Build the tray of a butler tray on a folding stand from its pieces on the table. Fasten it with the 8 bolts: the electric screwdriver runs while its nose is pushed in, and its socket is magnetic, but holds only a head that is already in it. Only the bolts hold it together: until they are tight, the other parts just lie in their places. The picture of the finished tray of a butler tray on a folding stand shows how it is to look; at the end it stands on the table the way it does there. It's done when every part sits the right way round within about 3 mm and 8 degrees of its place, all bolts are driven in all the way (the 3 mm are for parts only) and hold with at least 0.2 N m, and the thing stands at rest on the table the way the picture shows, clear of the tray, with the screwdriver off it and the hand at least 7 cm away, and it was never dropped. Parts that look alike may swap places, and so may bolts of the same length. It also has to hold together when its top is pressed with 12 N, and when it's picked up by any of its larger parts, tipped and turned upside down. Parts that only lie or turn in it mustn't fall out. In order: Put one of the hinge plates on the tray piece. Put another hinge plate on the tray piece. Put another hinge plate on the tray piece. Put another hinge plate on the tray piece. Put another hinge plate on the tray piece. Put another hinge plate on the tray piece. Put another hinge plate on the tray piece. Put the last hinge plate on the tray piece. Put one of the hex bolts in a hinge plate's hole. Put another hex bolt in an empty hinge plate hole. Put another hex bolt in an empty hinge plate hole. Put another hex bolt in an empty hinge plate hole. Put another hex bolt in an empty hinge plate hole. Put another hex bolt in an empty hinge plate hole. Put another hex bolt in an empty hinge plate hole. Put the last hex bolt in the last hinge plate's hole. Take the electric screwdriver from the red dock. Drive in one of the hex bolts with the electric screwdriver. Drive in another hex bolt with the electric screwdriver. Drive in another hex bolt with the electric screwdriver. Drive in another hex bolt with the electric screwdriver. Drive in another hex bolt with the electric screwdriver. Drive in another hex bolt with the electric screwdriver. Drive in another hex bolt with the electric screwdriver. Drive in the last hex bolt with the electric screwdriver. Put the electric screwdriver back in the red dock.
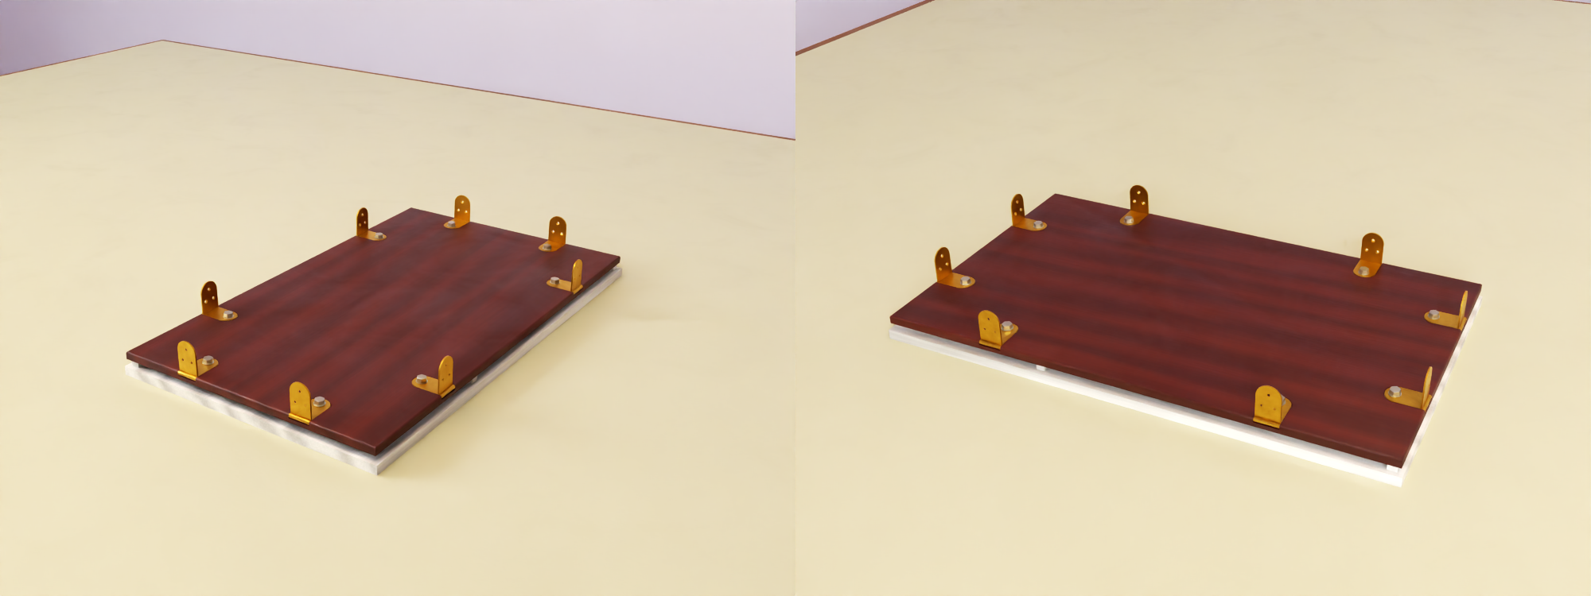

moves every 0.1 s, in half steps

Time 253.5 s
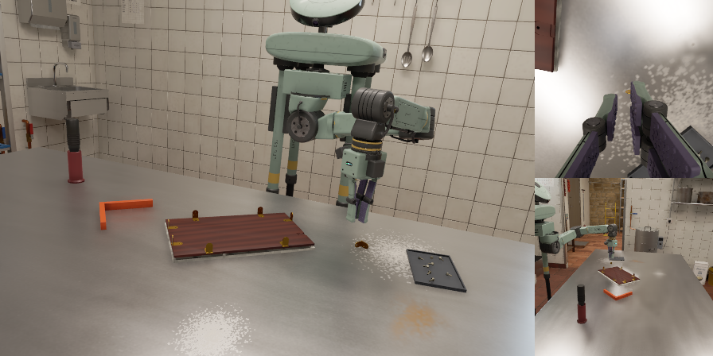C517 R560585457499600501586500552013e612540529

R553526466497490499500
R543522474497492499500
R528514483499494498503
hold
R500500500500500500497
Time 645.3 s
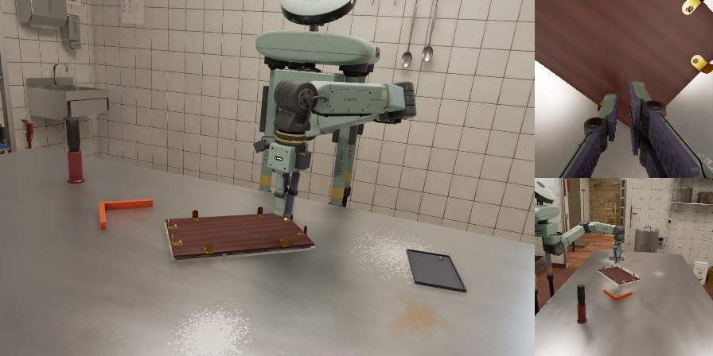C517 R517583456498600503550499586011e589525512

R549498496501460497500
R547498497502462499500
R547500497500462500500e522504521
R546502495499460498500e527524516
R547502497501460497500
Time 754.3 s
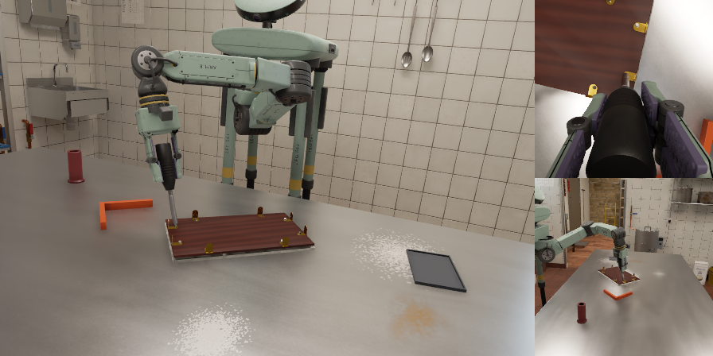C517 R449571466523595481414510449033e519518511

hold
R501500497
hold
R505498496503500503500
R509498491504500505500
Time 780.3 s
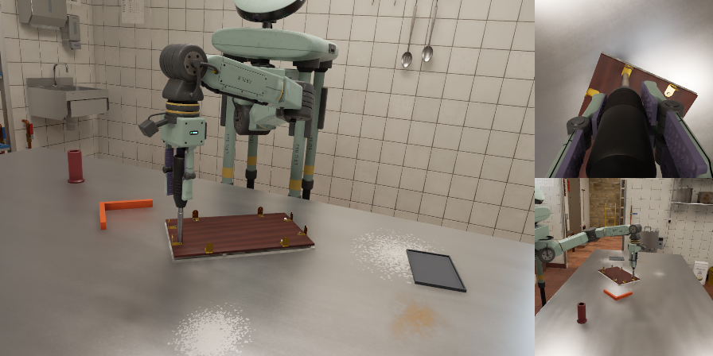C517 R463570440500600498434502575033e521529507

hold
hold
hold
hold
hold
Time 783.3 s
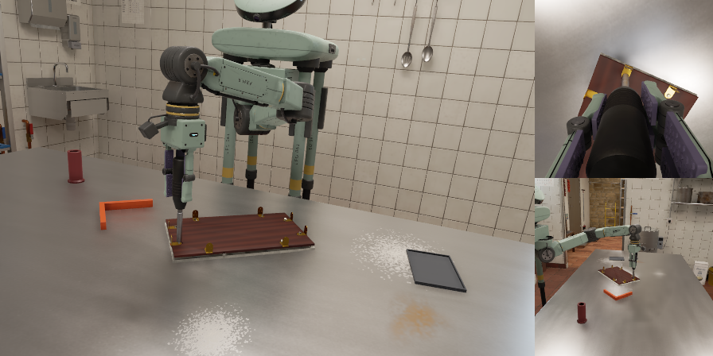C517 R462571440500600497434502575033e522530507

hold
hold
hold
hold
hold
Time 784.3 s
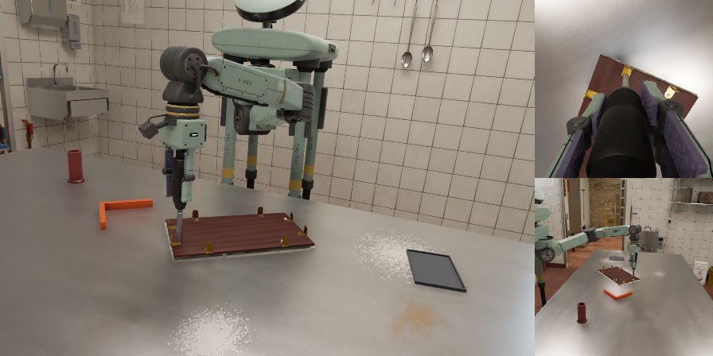C517 R462571440500600497434502575033e522530507

hold
hold
hold
hold
hold
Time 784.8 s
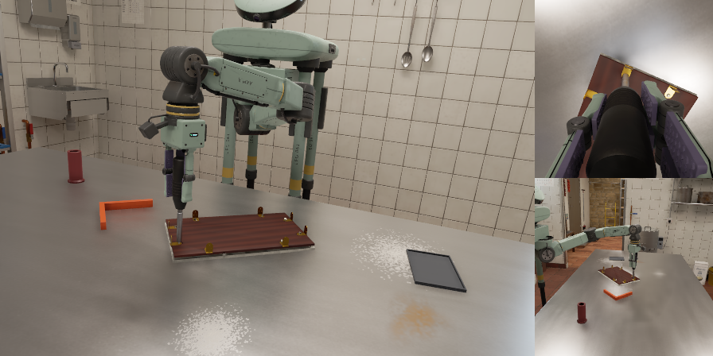C517 R462571440500600497434502575033e522530507

hold
hold
hold
hold
hold
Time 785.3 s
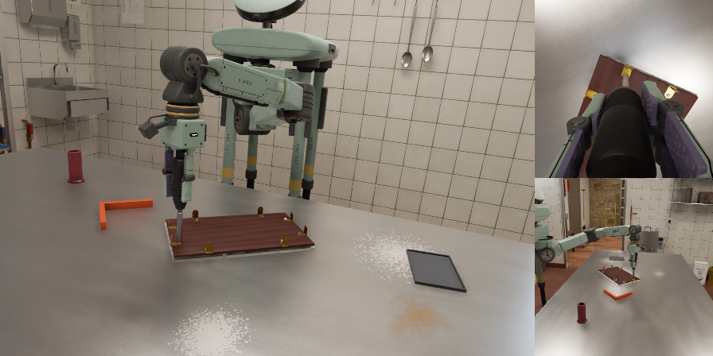C517 R462571440500600497434502575033e522530507

hold
hold
R502510499
R502506499
R502502499
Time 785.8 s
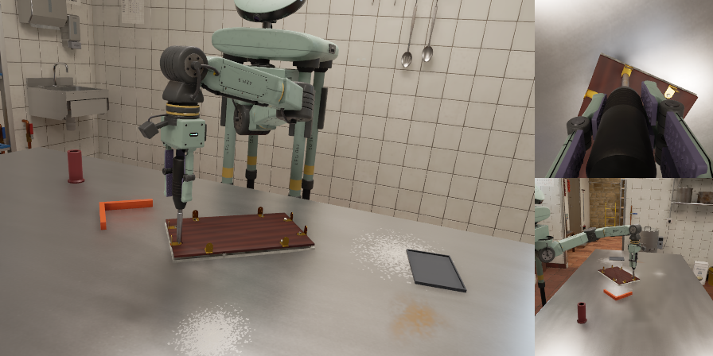C517 R463571440500600498434502575033e522530507

R500498500
R500496500
R500494500
hold
hold
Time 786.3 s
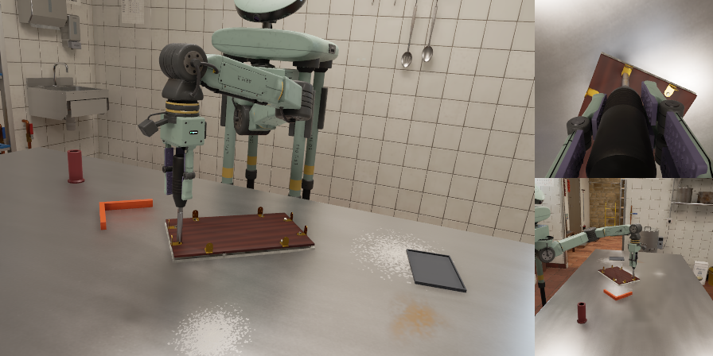C517 R463570440500600498434502575033e521529507

hold
hold
hold
hold
hold
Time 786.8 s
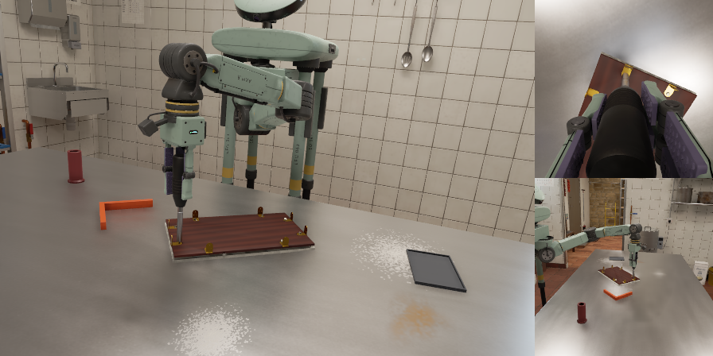C517 R463570440500600498434502575033e521529507

hold
hold
hold
hold
hold
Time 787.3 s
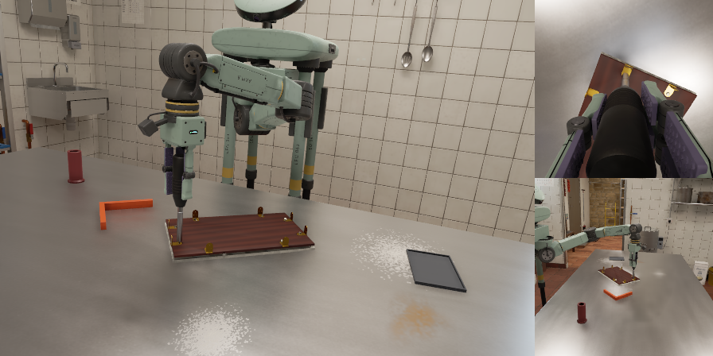C517 R463570440500600498434502575033e521529507

hold
hold
hold
hold
hold
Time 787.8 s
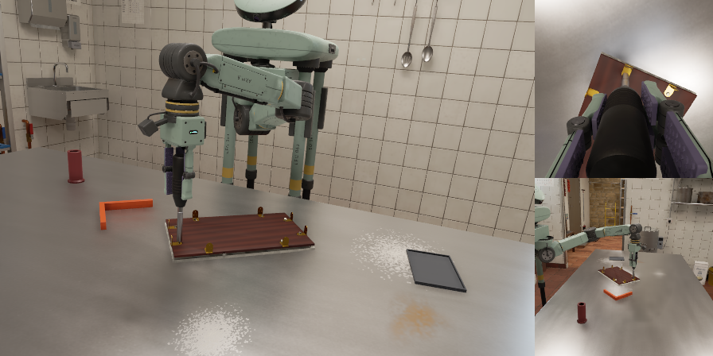C517 R463570440500600498434502575033e521529507

hold
hold
hold
hold
R505498502500500504500
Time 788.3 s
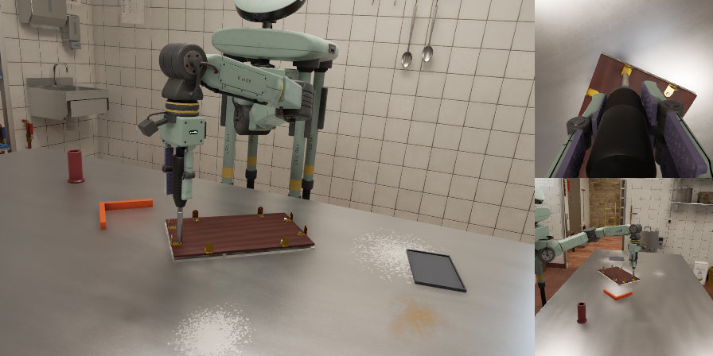C517 R463570440500600498434502575033e521529507

R513498505496500511500
R518498507496500515500
R518498505496500515500
R512500503498500510500
R506500504498500505500
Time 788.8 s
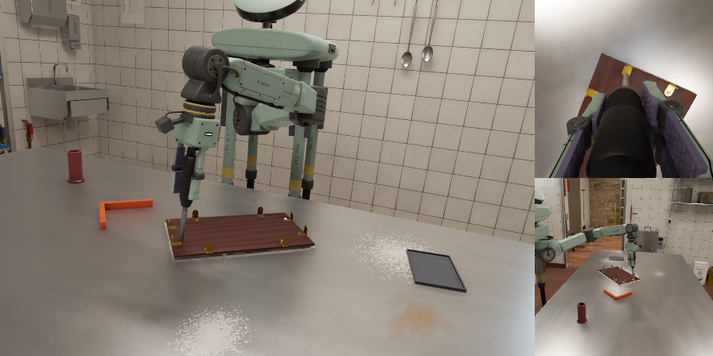C517 R466570441489599494434497575033e531531510

R503500503
R503500501
R502500499
R499500498
R495500498502500495500
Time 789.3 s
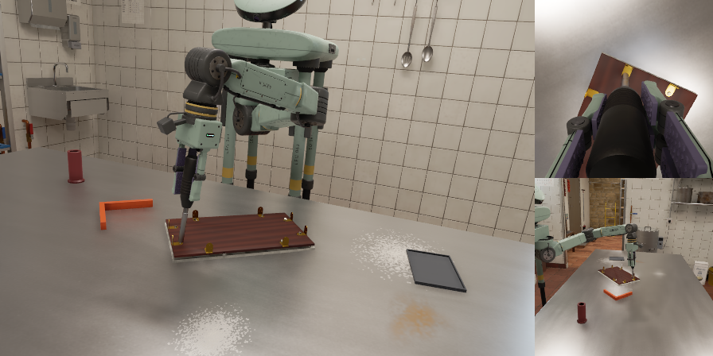C517 R467571441489599494434497575033e532532510

R489500496503500488500
R484500494506500484500
R482500493506500484500
R487500495503500488500
hold
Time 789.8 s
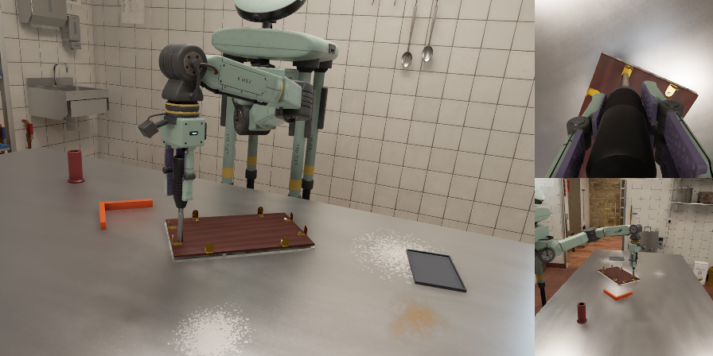C517 R463570439501600498434502575033e521529507

hold
hold
hold
hold
hold
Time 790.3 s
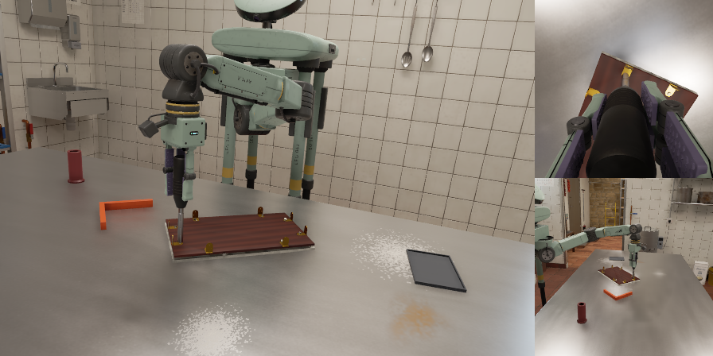C517 R463570440500600498434502575033e521529507

hold
hold
hold
hold
hold
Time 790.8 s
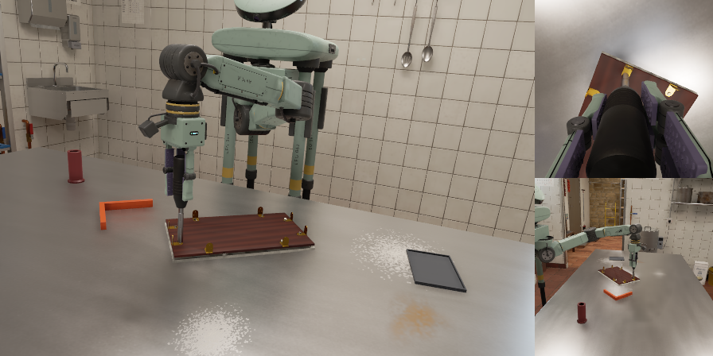C517 R463570440500600498434502575033e521529507

hold
R500502500
hold
R500504500
R500506500
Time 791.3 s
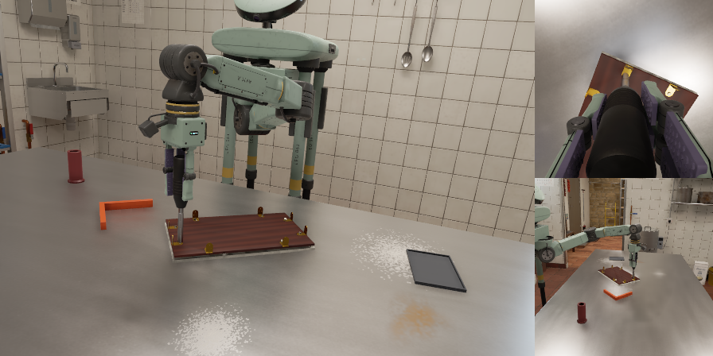C517 R463570440500600498434502575033e521529507

R500508500
R500508500
R500508500
R500510500
R501510497
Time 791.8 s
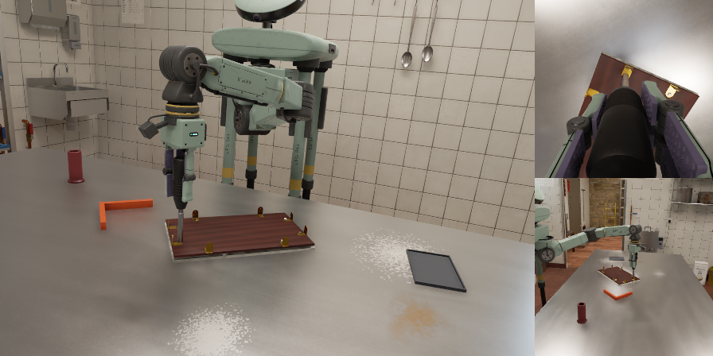C517 R463571440501600497434502575033e521529507

R499512498
R500512500
R500512500
R500512500
R500514500
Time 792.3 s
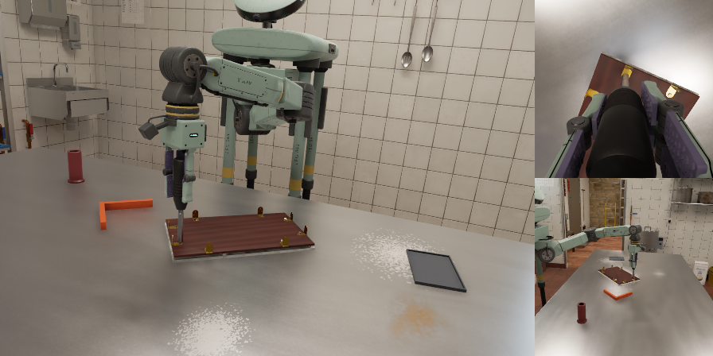C517 R463572440501600497434502575033e521530507

hold
hold
hold
hold
hold
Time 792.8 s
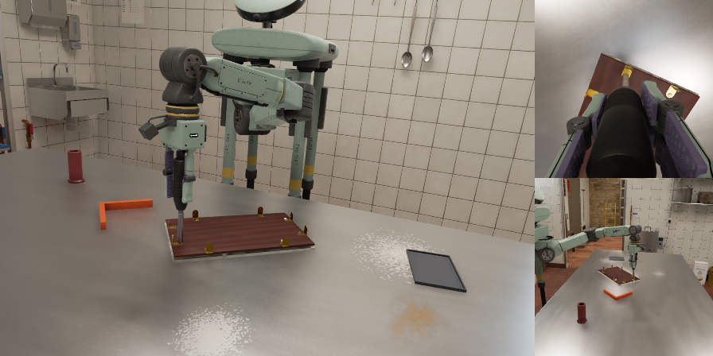C517 R463572440501600497433502575033e522530507

hold
hold
hold
hold
hold
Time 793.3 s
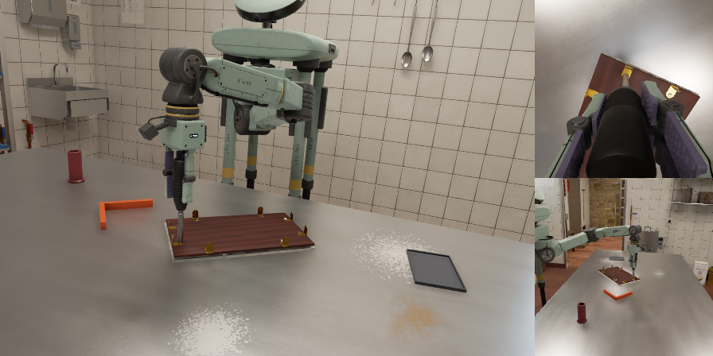C517 R463572440501600497433502575033e522530507

hold
hold
hold
hold
hold
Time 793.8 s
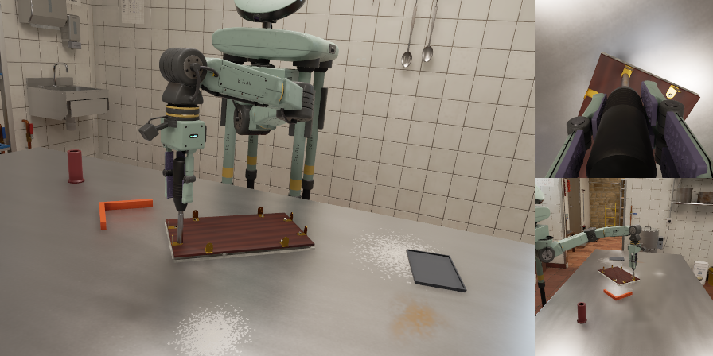C517 R463572440501600497433502575033e522530507

hold
hold
hold
hold
hold
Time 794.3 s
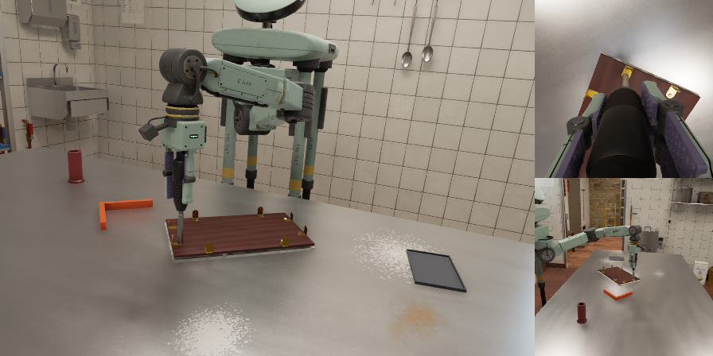C517 R463572440501600497433502575033e522530507

hold
hold
hold
hold
hold
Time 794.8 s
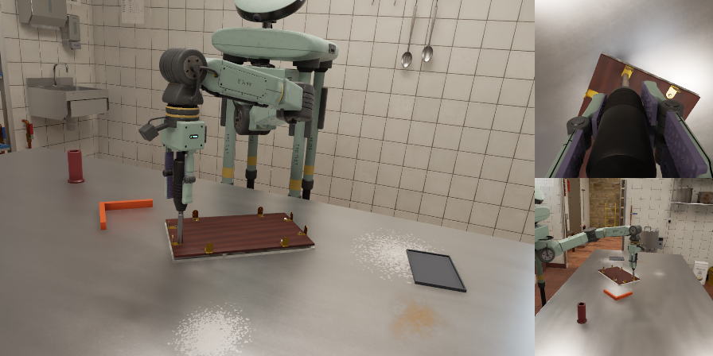C517 R463572440500600498433502574033e522530507

hold
hold
hold
hold
hold
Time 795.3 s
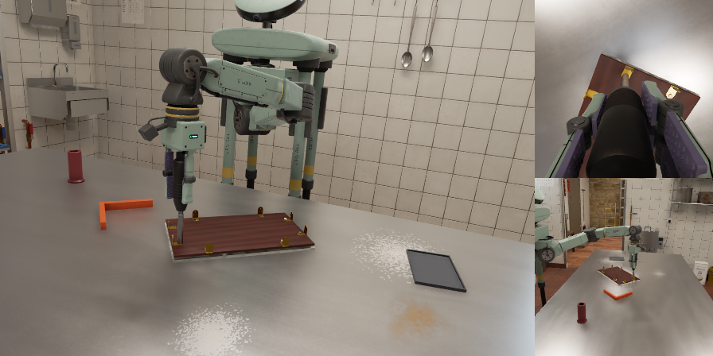C517 R463572440501600497433502575033e522530507

hold
R500504500
R500498500
R503496501502500504500
R508498499502500510500
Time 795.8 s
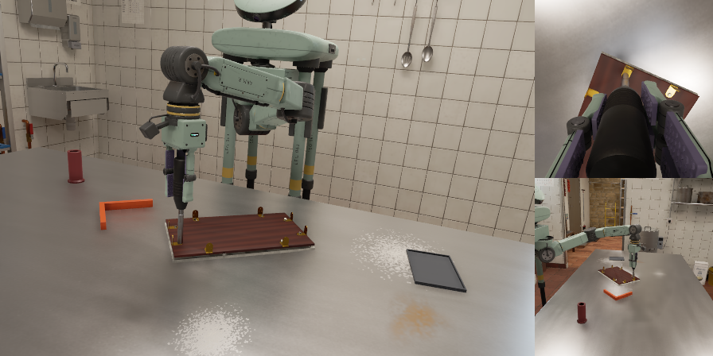C517 R463571440499600498433501574033e522529507

R516500497505500517500
R522502495507500525500
R526504495508500527500
R526506495509502529500
R528508494507502530500
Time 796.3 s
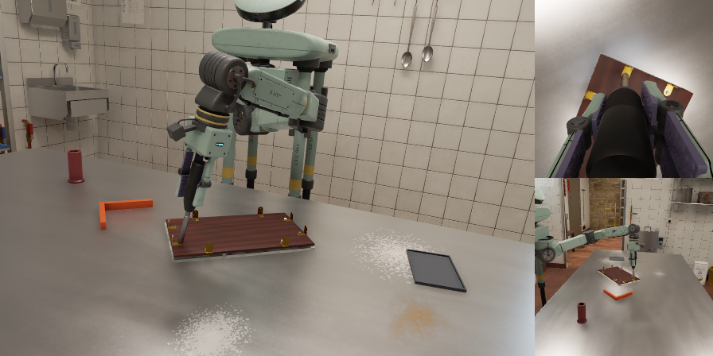C517 R470572438477597503435482574033e531536509

R526510495507500530500
R525510493509500529500
R524512494508500527500
R518506496505500522500
R511498500504500514500
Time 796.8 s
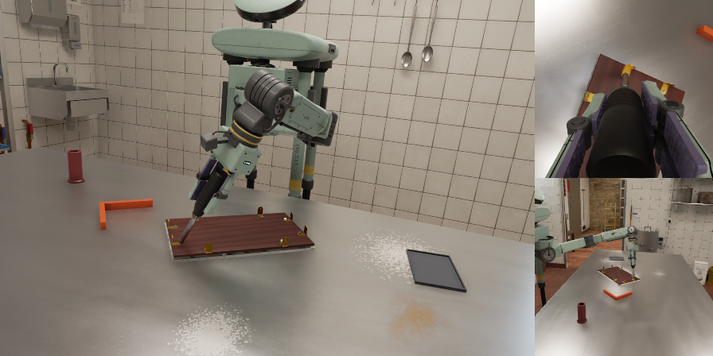C517 R476574437455589508442463573033e538545511

R504492500
R503492501501500502500
hold
hold
hold
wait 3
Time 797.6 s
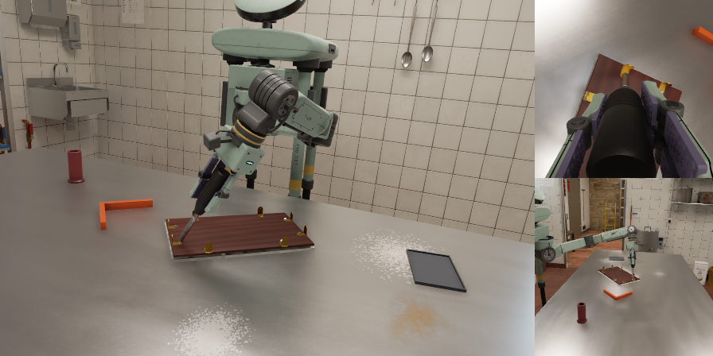C517 R477573437453588509442462572033e539545511

hold
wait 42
R500496500502494499500
R502490499507484497500
R502486499514474492500
R502482499516468491500
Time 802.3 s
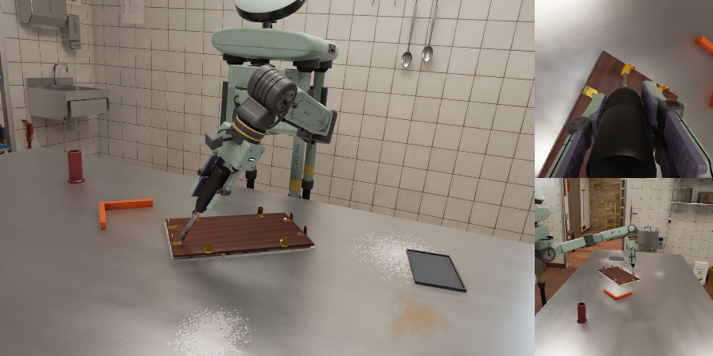C517 R477572437456589509432460561033e538543511

R500484500516466491500
R504484498516466491500
R505488498516464491500
R507488497516464491500
R511490500514466492500
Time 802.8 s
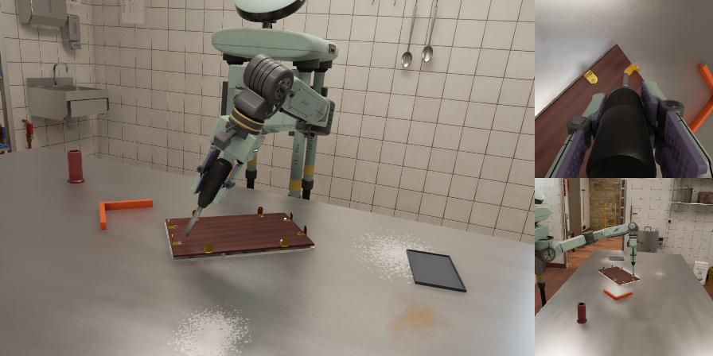C517 R478569436460591508413460530033e536538511

R513490499513466490500
R515490500513466490500
R513490501514466492500
R517494499514464492500
R517494499513464490500
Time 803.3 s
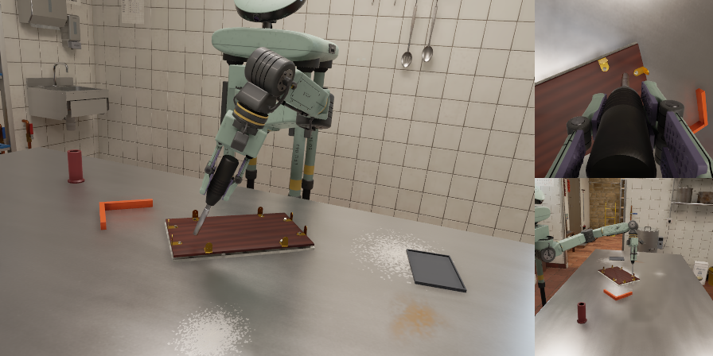C517 R482567436466594508406466496033e536534512

R516494497511464491500
R514492498511464491500
R514492498511464491500
R514492498511464491500
R514494498509466491500
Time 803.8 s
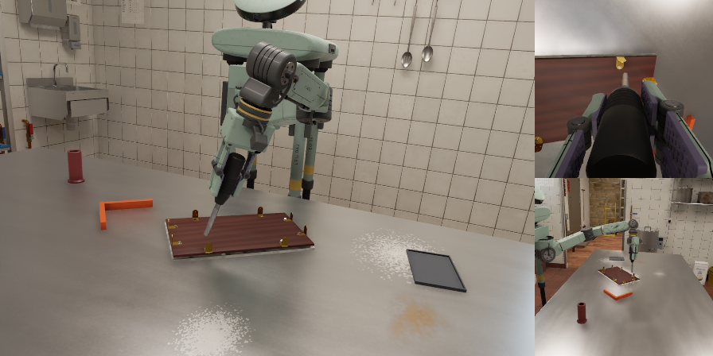C517 R486566435471596507411476462033e535530513

R512494497508470492500
R508494499505478496500
R504498500503490497500
hold
R500498500500500500500
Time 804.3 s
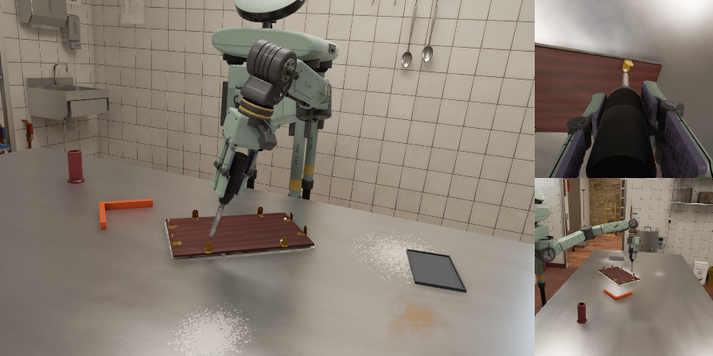C517 R488565435474596507416481450033e534529513

hold
hold
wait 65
R492502501498500495500e497502499
R480506504495500485500
R471508509494500476500
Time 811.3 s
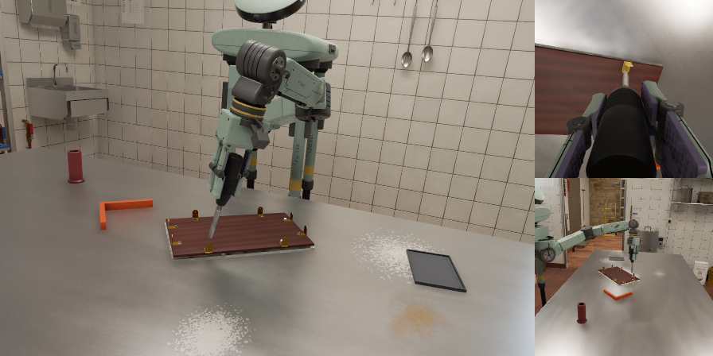C517 R485566435481598505415486450033e534528513

R469508509492500473500
R476508506492500477500
R484508503494500487500
R492506501498500495500
R496506502
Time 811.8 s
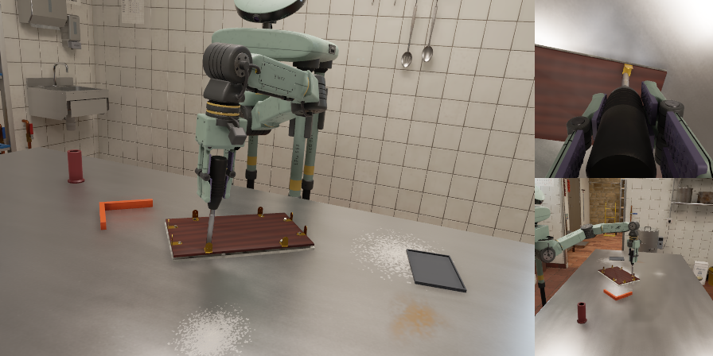C517 R480569437495600500413495450033e530525512

R498506501
R499504498
R499500498
hold
hold
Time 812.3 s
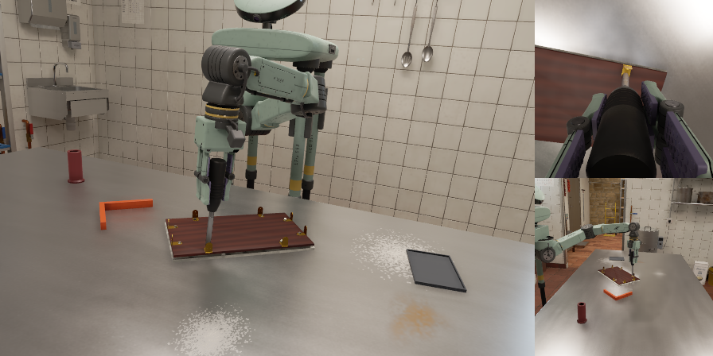C517 R480570436495600500413495451033e530525512

R500500500
R503500501
hold
hold
R502498499
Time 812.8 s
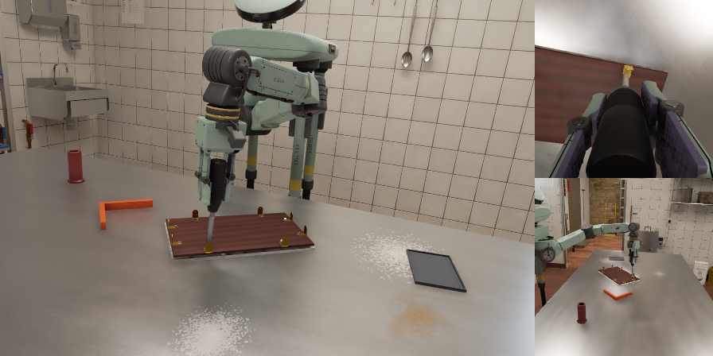C517 R480570436495600500413495451033e530525512

hold
R504498500499504503500
R510500502497512508500
R516500502498520514500
R518502501497526519500
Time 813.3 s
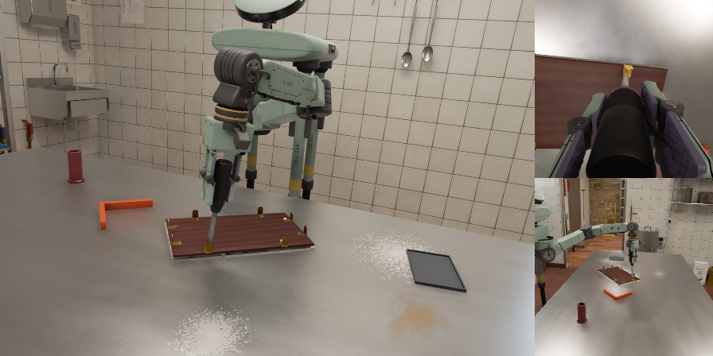C517 R483570437487599499409488460033e534527513

R518504501496530519500
R516502502492532517500
R516502502491534515500
R513500501490536513500
R511500500491536510500
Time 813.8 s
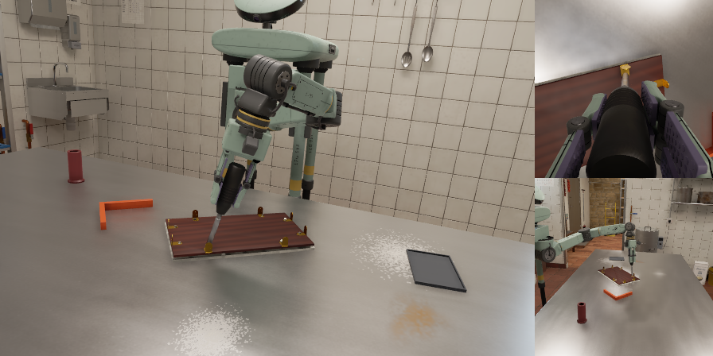C517 R487571437473596498404473491033e542533516

R509500500490534507500
R508500499487534506500
R506500499487534506500
R507502501488536508500
R508502503487536506500
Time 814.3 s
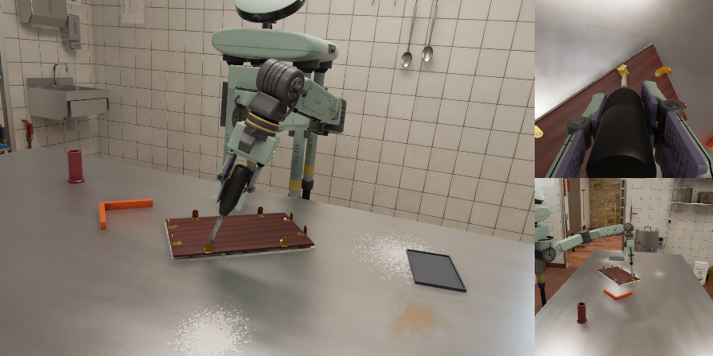C517 R489572437467594498409468525033e545538517

R509502500487536506500
R506502499486536504500
R504502500486536504500
R505500502486534504500
R505500502486534504500
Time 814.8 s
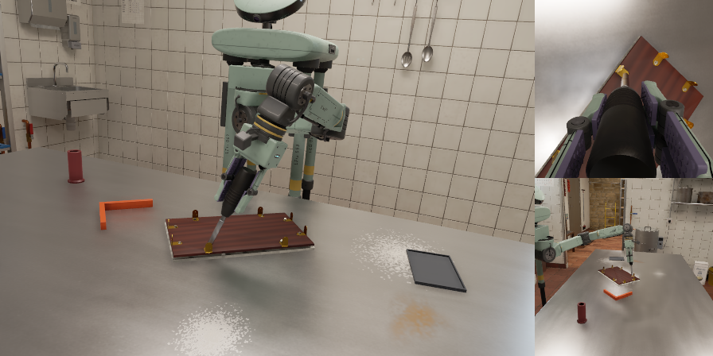C517 R490573437462592497423470557033e548542518

R504500500486534502500
R501500502487530501500
R498498501491522500500
R496496500496516495500
R490494498498508490500
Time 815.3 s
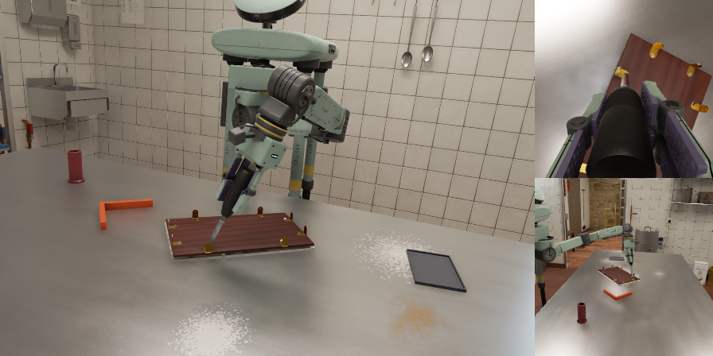C517 R490573437462593497437476574033e548543518

R487492499500504485500
R482490499499500483500
R478492501498500477500
R475490507495500474500
R473492512491498475500
